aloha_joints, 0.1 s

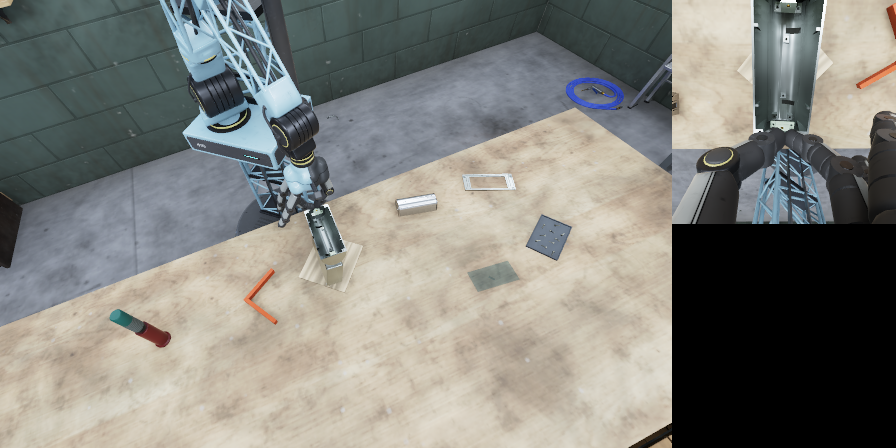R joints -55 15 8 129 -3 36 114, 282 421 231, 0 0 -100, 65 -76 0, 0, tips 0 -10 176, 30 105 172, 0 9 178, -30 95 176. Torso joints 506. Base. Camera 772 768 970, -49 -29 -82, -37 92 -10
[-0.963, 0.265, 0.134, 2.252, -0.055, 0.630, 1.995, 0.00, 0.000, -0.010, 0.176, 0.030, 0.105, 0.172, 0.000, 0.009, 0.178, -0.030, 0.095, 0.176, 0.506, 0.000, 0.000, 0.000]

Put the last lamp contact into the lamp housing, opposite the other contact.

[-0.966, 0.273, 0.133, 2.258, -0.058, 0.614, 1.998, 0.00, 0.000, 0.015, 0.163, 0.030, 0.108, 0.170, 0.000, -0.027, 0.156, -0.030, 0.094, 0.176, 0.506, 0.000, 0.000, 0.000]
